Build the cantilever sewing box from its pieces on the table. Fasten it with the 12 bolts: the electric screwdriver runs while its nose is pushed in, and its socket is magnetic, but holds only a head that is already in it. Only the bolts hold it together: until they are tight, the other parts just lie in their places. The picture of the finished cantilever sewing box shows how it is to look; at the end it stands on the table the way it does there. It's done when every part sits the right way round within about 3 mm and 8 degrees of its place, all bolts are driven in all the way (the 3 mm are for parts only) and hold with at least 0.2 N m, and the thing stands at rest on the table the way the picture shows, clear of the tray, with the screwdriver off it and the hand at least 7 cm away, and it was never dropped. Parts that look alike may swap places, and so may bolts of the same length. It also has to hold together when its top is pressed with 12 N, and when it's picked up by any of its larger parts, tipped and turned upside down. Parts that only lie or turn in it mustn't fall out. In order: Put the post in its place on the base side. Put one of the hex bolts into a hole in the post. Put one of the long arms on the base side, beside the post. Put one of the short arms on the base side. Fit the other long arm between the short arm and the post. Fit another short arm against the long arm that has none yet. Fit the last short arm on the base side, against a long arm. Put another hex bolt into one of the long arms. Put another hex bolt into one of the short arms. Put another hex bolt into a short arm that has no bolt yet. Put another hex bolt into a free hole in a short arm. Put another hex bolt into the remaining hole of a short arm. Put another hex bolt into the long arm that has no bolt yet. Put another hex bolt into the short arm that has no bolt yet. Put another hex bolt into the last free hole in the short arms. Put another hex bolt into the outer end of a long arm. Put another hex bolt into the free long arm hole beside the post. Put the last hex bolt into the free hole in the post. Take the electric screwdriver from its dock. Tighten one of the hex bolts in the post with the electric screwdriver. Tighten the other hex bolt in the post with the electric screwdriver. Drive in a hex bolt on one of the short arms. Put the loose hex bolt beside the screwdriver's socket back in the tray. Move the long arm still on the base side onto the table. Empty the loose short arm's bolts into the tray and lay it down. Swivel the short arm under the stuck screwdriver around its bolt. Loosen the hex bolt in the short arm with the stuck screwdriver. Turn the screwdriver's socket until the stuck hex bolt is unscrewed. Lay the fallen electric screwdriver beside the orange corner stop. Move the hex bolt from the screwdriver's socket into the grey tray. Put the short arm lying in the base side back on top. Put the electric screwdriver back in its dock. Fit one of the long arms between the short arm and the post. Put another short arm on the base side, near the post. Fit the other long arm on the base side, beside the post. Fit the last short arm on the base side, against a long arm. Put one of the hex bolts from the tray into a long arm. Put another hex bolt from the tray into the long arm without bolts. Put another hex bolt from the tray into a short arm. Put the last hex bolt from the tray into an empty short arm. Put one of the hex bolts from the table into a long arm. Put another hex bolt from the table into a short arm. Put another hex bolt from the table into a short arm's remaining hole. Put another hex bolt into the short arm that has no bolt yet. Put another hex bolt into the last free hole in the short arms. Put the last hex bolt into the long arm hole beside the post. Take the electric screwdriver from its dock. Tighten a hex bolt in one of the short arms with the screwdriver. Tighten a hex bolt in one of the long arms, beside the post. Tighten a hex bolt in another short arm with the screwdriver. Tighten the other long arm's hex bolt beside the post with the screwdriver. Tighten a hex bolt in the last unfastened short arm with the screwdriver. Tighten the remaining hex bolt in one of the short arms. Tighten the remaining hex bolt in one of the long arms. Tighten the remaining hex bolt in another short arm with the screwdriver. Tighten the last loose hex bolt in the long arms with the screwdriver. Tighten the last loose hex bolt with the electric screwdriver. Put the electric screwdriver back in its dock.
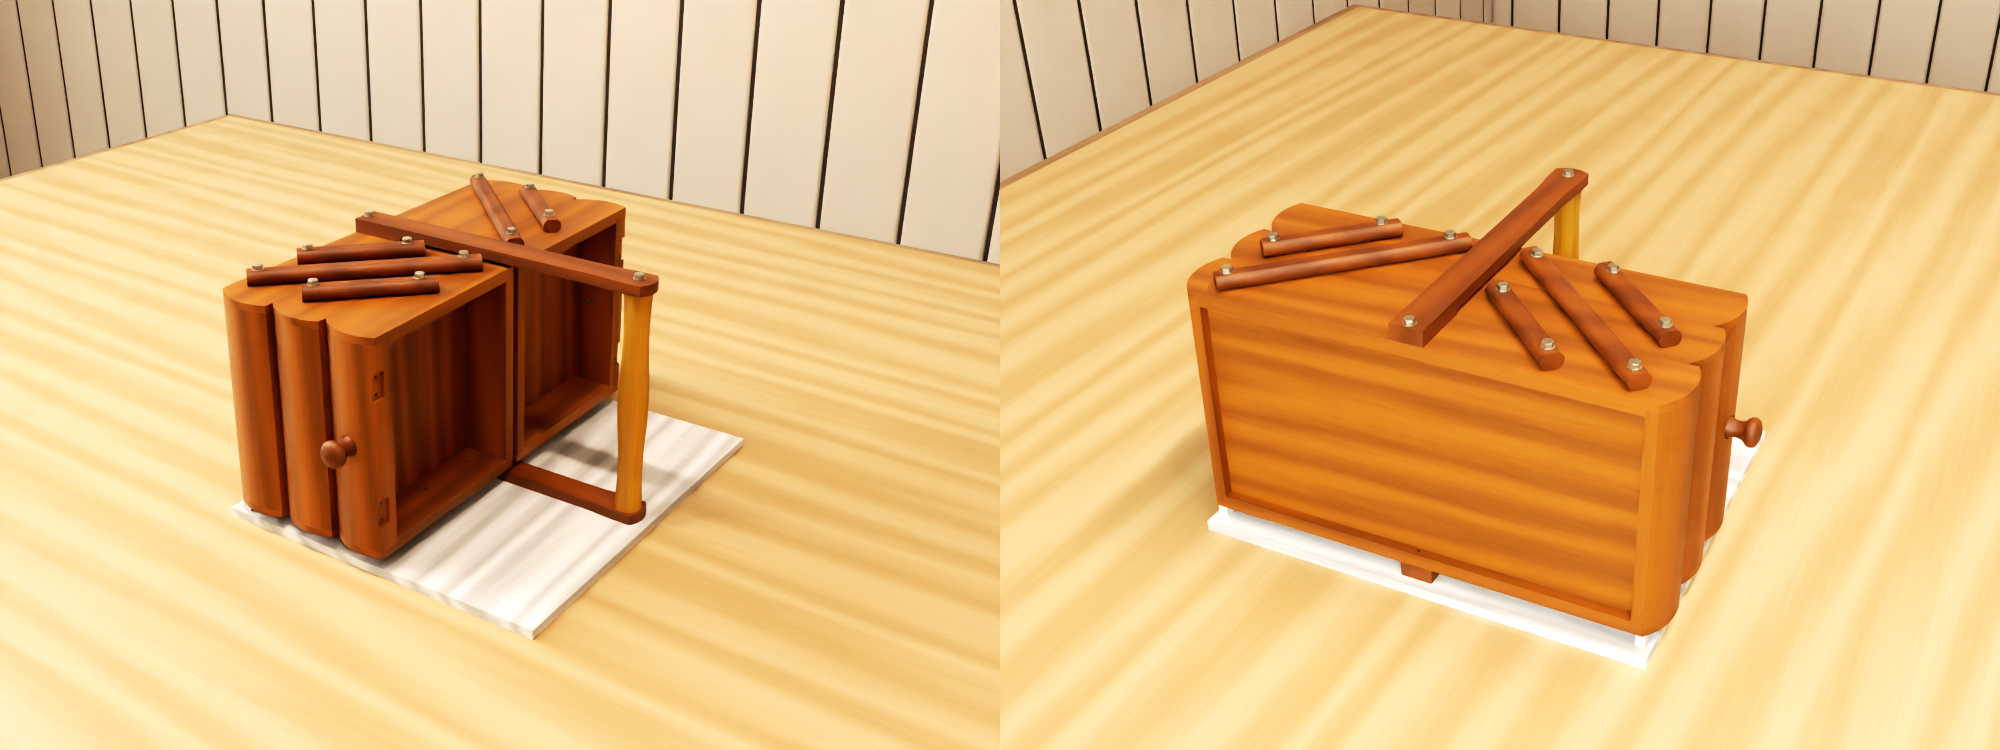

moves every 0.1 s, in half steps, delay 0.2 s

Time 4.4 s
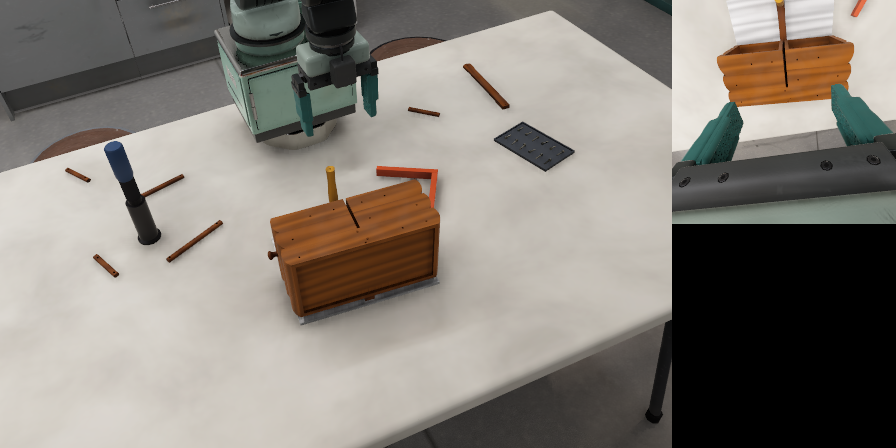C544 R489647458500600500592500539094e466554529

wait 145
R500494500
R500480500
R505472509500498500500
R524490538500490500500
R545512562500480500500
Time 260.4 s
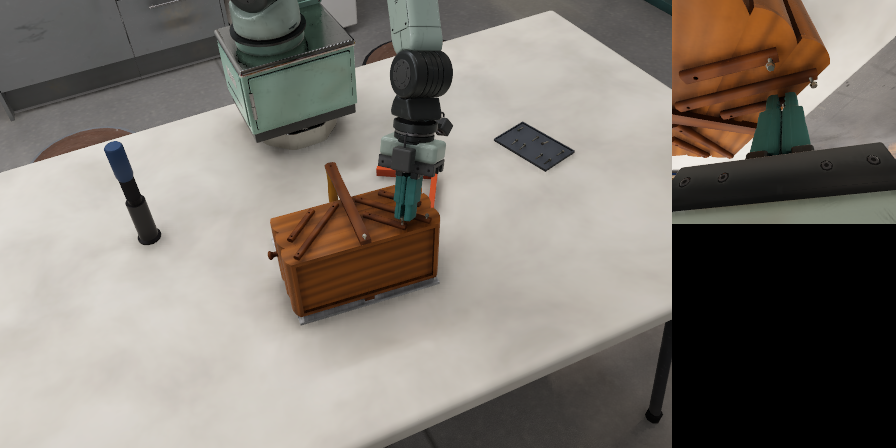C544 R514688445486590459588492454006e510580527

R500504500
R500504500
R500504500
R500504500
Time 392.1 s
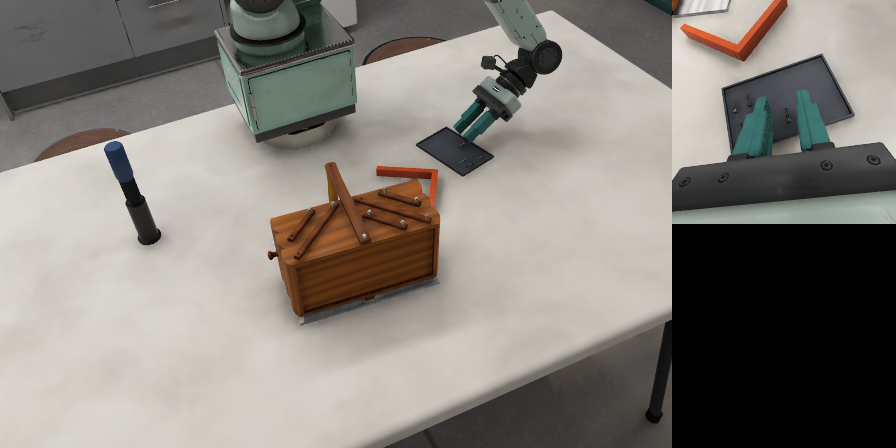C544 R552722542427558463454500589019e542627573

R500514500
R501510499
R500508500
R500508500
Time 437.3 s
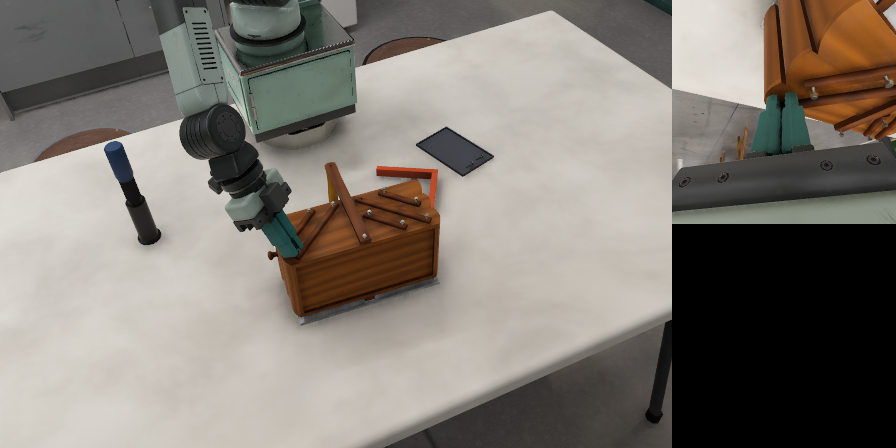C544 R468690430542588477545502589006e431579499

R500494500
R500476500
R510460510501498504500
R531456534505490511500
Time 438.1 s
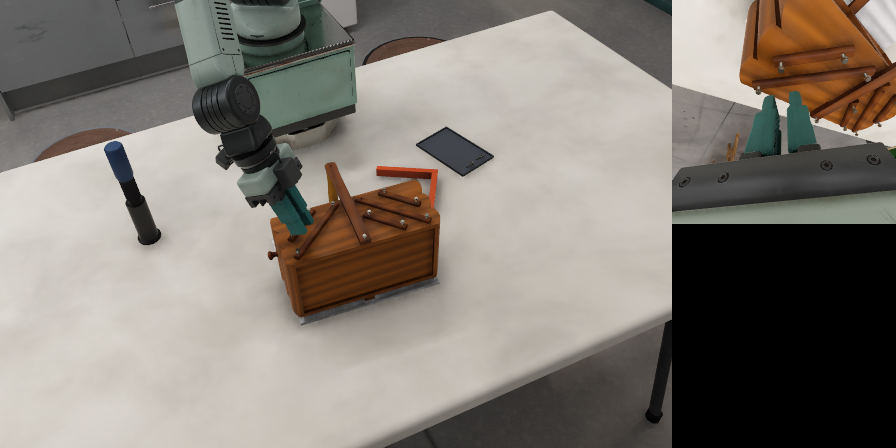C544 R475680439534593485538501593013e446568507

R567498577509478530500
R570500577509478530500
R567500574507478531500
R568500576506476533500
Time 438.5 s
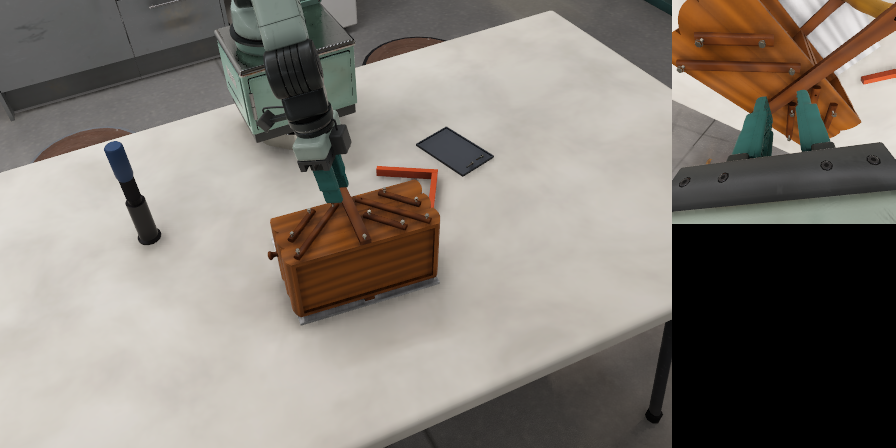C544 R490679456514599495521502598028e465563515

R565502576505478531500
R563508573503478530500
R565516573500478530500
R567526569500480530500
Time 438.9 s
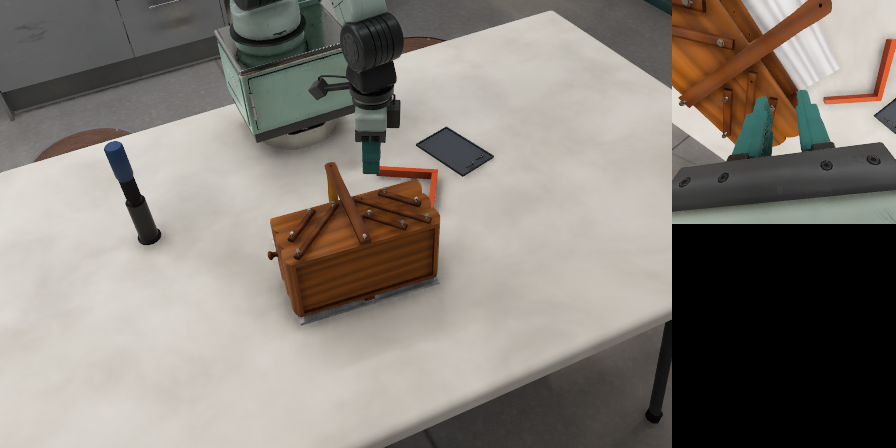C544 R505679473491600499504501600028e483563524

R566536567500480530500
R564544566499478528500
R562546563498480527500
R562548563495480527500
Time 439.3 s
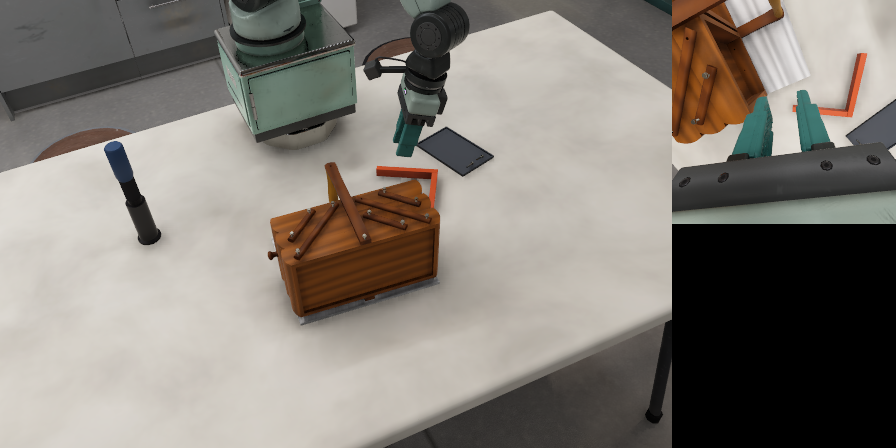C544 R519685488469595496488500599028e501570530

R559546560493480525500
R559546560493480525500
R559546560493482525500
R560546561492482524500
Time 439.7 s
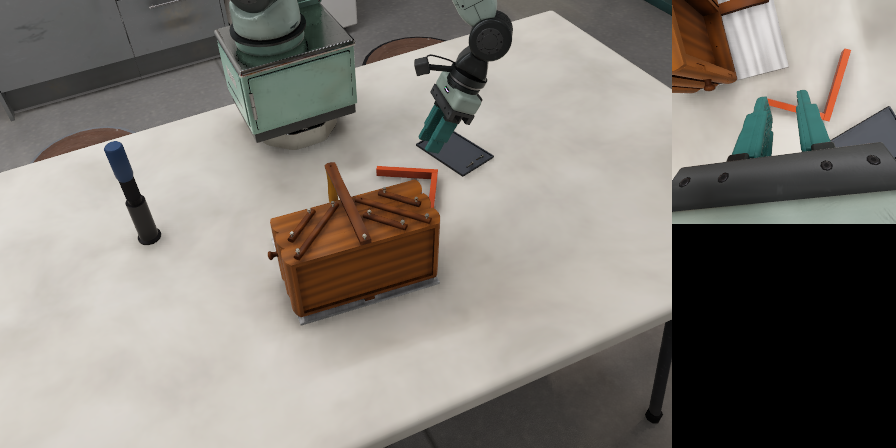C544 R532696502452586486472500596028e519583539

R562546560491480525500
R562546560491480525500
R562544557489480524500
R562544557488480522500
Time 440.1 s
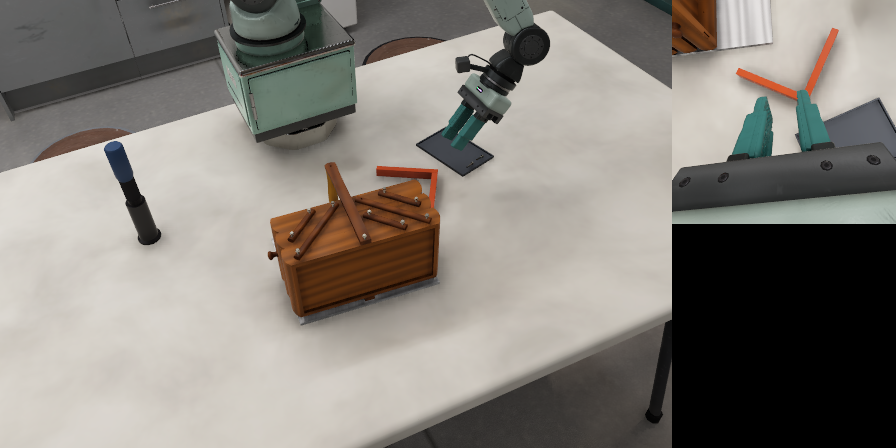C544 R545706516439574473459500591028e534602551

R556542551488482519500
R545538540492486515500
R527534526495492510500
R512530513497496506500
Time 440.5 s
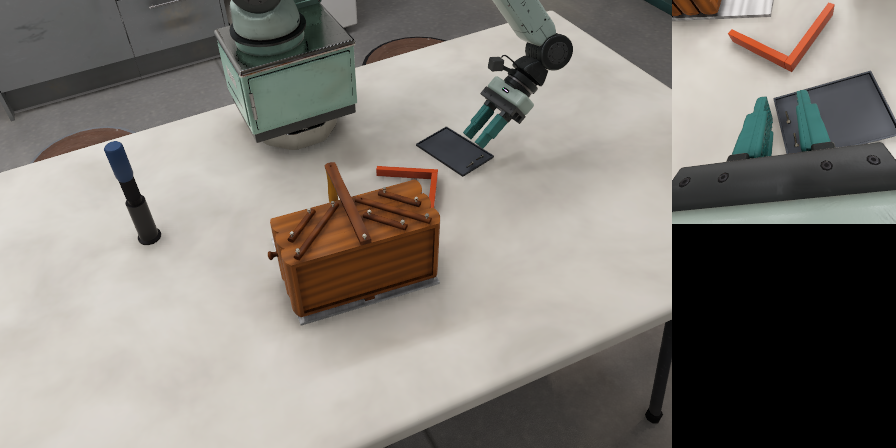C544 R558715528433561458446499584028e541624562

R503522503
R499512499
hold
hold
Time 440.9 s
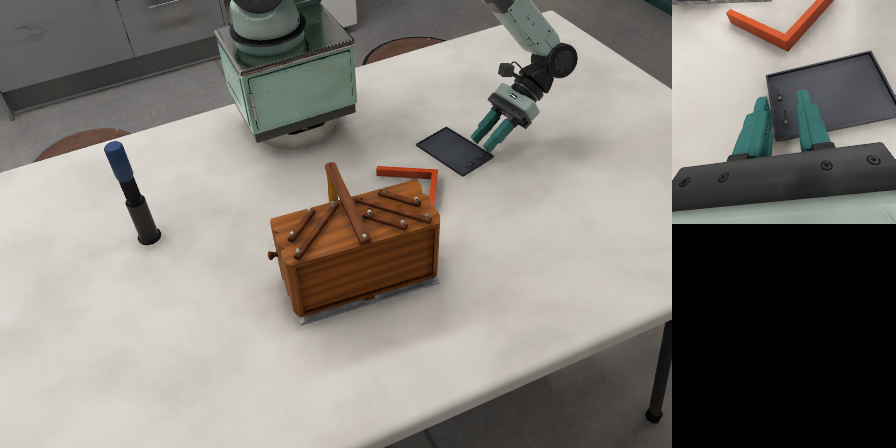C544 R560721531432557455444499583028e542631564

hold
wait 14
R501506499500502500482
R503514497
R501518499500504500500
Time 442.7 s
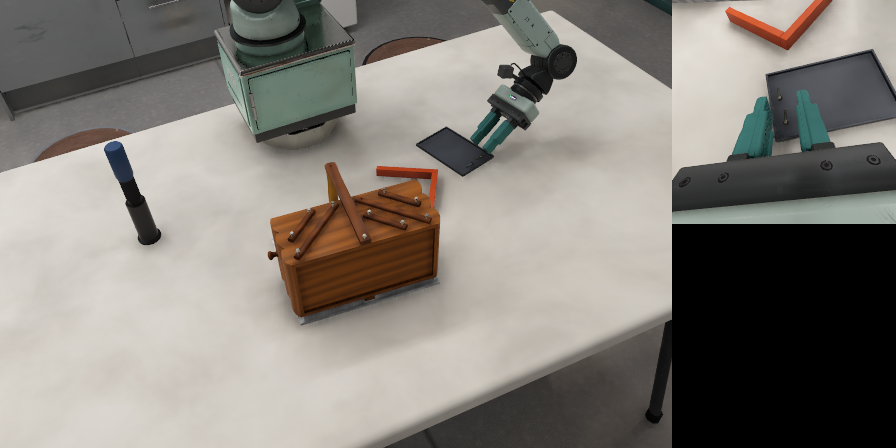C544 R560721530432558455444499583028e542631564

R500518500
R499516501
R500510503
R500508503
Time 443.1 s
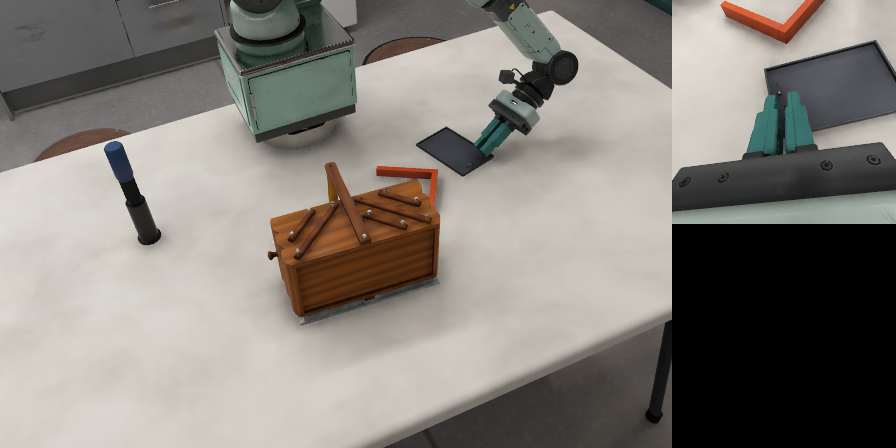C544 R561725530431558457446499584010e542636563

R499508501
R499508501
hold
hold
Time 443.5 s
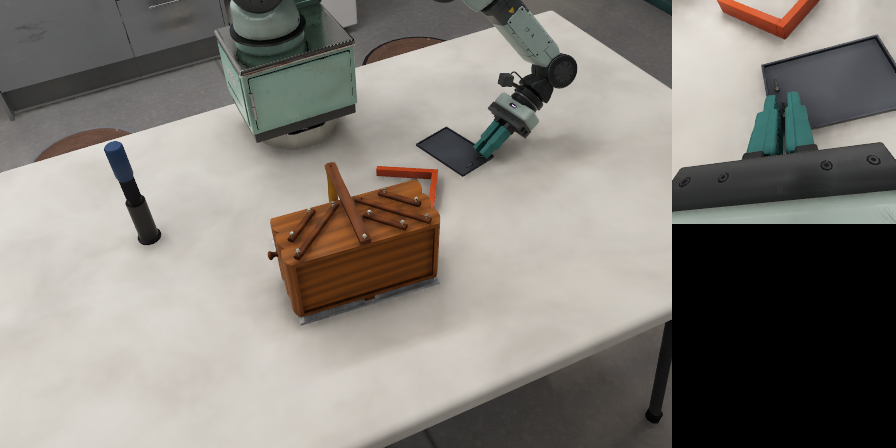C544 R561726530431557456446499584010e542637563

hold
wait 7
R499508501501500499490
hold
hold
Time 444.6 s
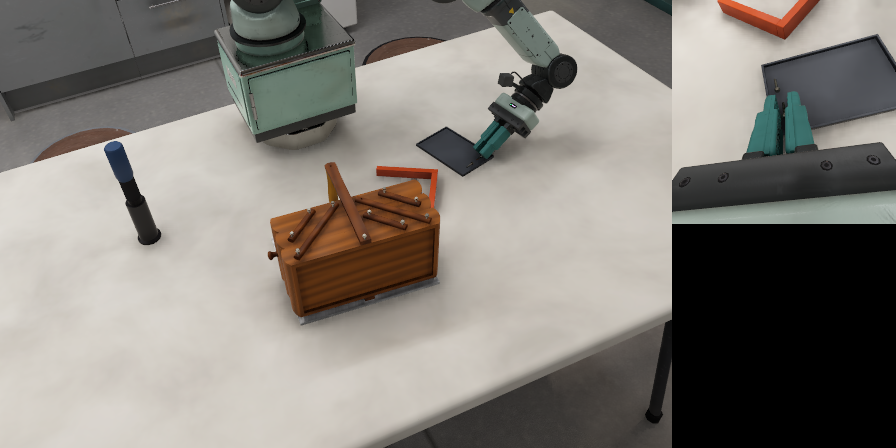C544 R561726531431557456446500584010e542637564

hold
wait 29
R499502499
R499490499
R497472497501502499500
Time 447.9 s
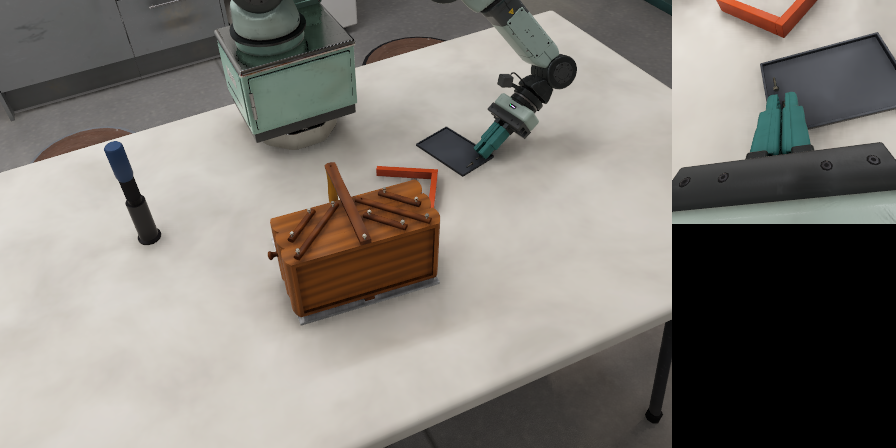C544 R561726531431558456446500584006e542637563

R491458484505520490500
R480454467509542480500
R473452454511554473500
R472454450511558471500
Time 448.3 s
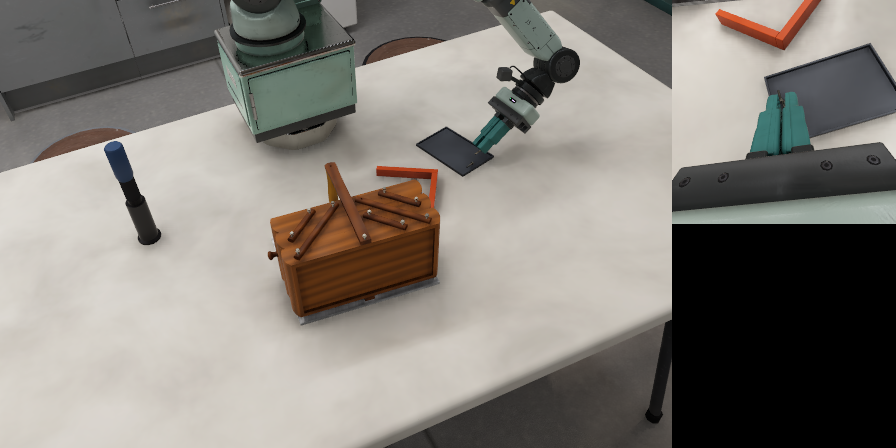C544 R558719527430564469460500592006e541625556

R471452445507562469500
R469452447504560469500
R468452445500560467500
R467452441495560469500
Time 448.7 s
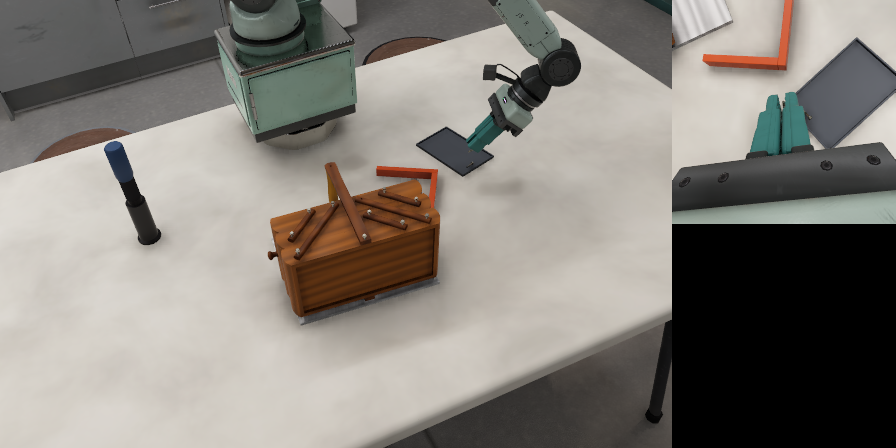C544 R552708515441581503504499600006e531606537

R464452441493560469500
R461452441488560470500
R457452439485560473500
R454450439483560473500
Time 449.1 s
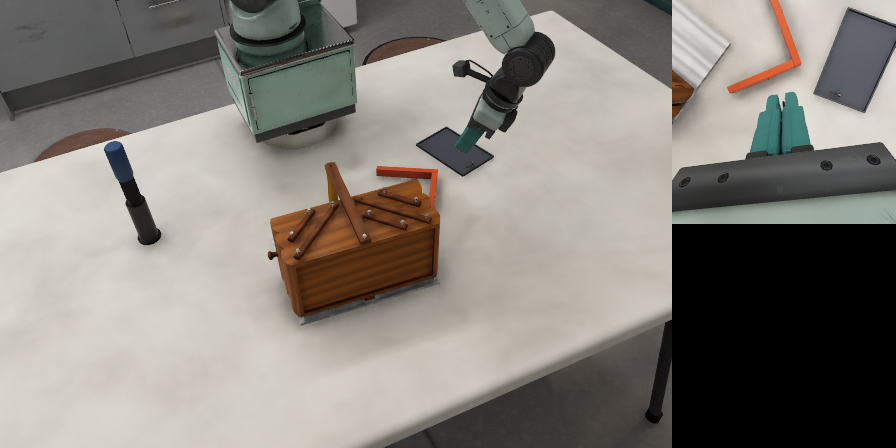C544 R544698502468593520548498588006e515587526

R453448438480560475500
R450448437477560478500
R444450437474560481500
R443454441472558485500
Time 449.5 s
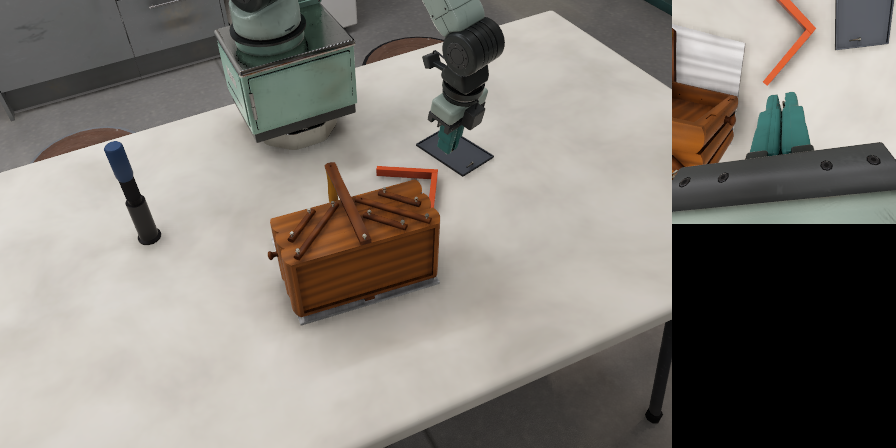C544 R534687488495599513582496557006e499571525

R437458441469560488500
R434468444469560490500
R432484448468558495500
R431496452466558499500
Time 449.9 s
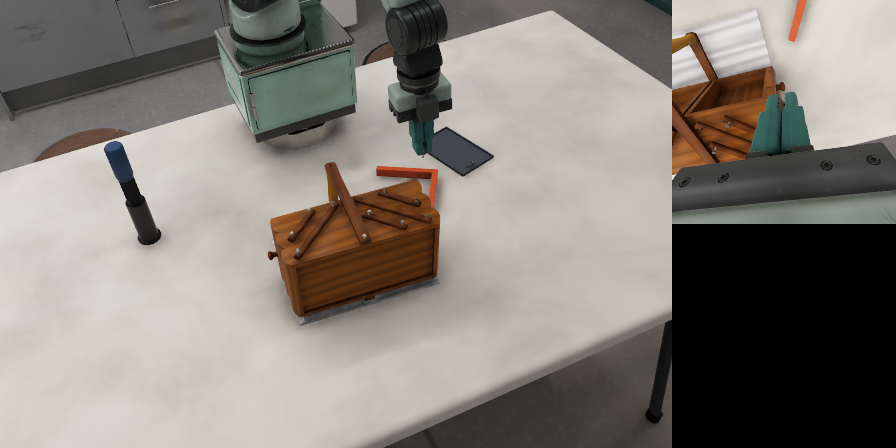C544 R520678475507599490599495516006e489561531

R431504458467558503500
R432510462470556506500
R439514470474548508500
R448514477477540508500
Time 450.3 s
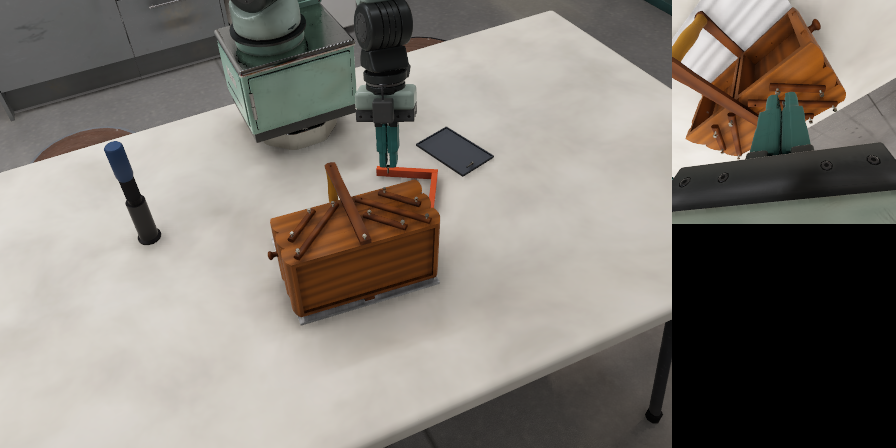C544 R505678465496594466596494473006e496562538

R467518485484526507500
R488522493
R497518500499502501500
hold
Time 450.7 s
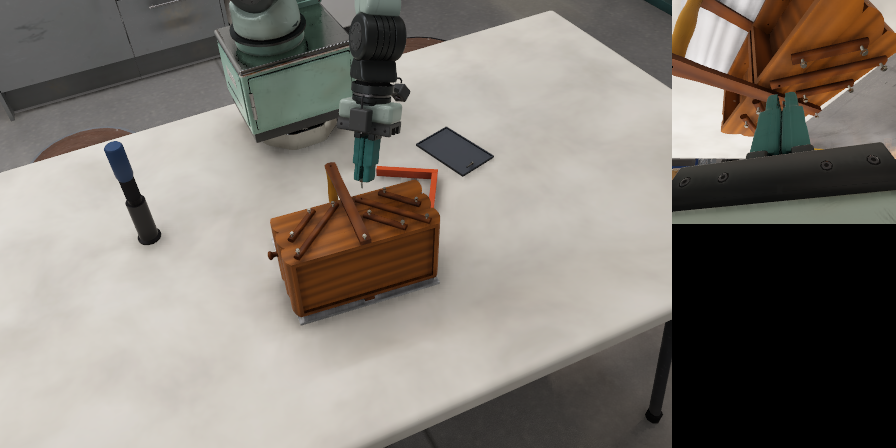C544 R497682462485589457589493455006e506568540

hold
hold
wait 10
R500504500
R501508499
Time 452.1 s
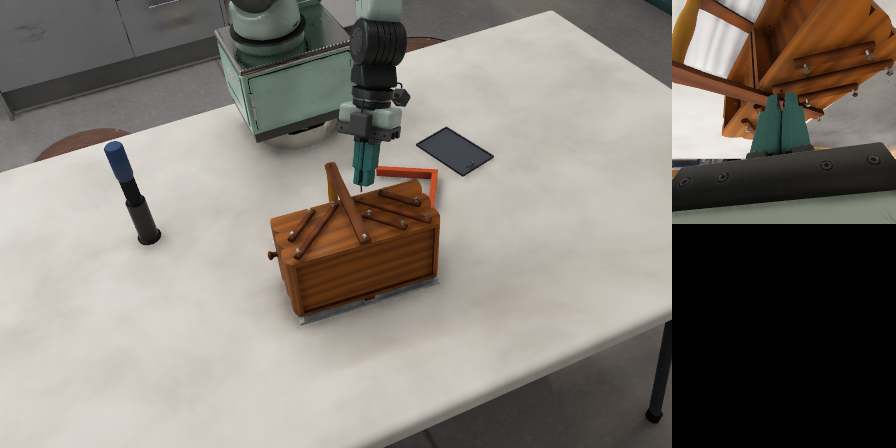C544 R497683462485589457589493455006e506569540

R501510499
R500510500
R500510500499502501500
R500510500
